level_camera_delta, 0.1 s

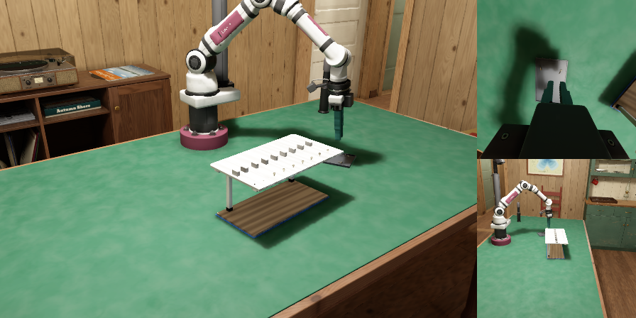R 312 474 1233, 11 99 5, -45 10 -89, 12. Camera 570, 0 41 91, 100 0 0

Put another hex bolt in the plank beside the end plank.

R521535528491473497500
